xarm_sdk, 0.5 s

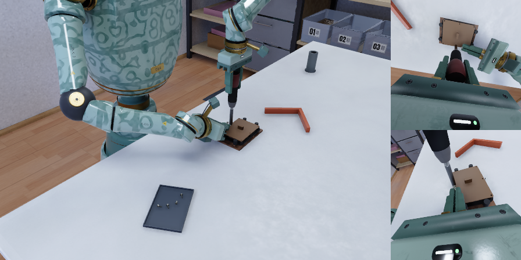R 433 22 800, -1 90 -43, 100 1 0, 2. L 429 58 928, 0 0 -100, 0 -100 0, 34. Base. Camera 1022 -780 1446, -55 62 -55, 75 67 0
right.set_servo_cartesian([433.3, 21.7, 800.3, 179.8, -64.3, 90.7])
right.set_gripper_position(14)
left.set_servo_cartesian([429.4, 58.5, 927.5, 179.9, 0.1, -0.1])
left.set_gripper_position(263)
base.move(0.0, 0.0, 0.0)

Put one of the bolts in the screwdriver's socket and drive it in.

right.set_servo_cartesian([433.7, 21.7, 798.9, 180.0, -64.1, 90.5])
right.set_gripper_position(0)
left.set_servo_cartesian([429.7, 58.6, 923.7, 180.0, 0.4, -0.1])
left.set_gripper_position(189)
base.move(0.0, -0.1, 0.0)
